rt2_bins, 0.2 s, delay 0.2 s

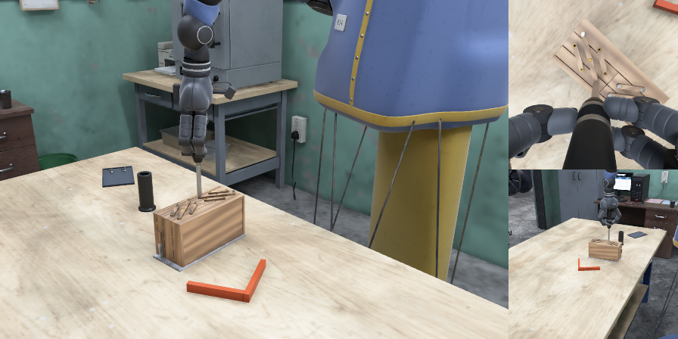R 625 100 227, 2 -6 -100, 46 89 -5, 15, tips 0 -24 159, 15 18 158, -15 11 159. Base. Camera 939 1100 593, -39 -85 -37, -91 41 0

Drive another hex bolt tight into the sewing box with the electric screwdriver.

0 128 128 128 128 128 128 255 128 128 128 128 128 128 128 128 128 128 128 128
